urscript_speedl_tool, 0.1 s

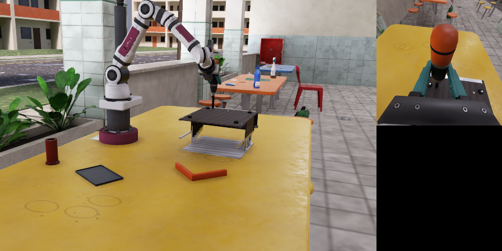R 124 169 1566, 29 50 82, 95 0 -33, 34. Camera 1193, 1 23 97, 100 -3 0

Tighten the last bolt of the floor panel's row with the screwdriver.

speedl(in_tool([0.000, 0.000, 0.000, 0.00, 0.00, 0.00]), a=5)
rq_move(251)
